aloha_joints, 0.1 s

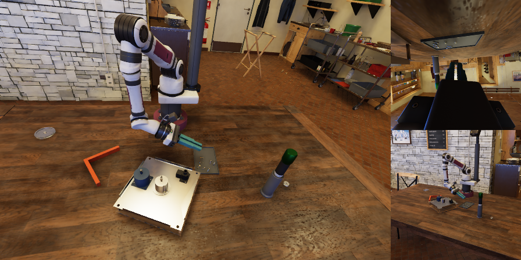R joints 30 50 135 51 75 -15, 260 90 834, 16 89 -42, -95 25 17, 6. Camera 755 -66 1329, -75 20 -62, 17 98 11
[0.516, 0.878, 2.349, 0.897, 1.307, -0.266, 0.07]

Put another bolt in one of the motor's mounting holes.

[0.451, 0.808, 2.149, 0.583, 1.438, 0.143, 0.00]
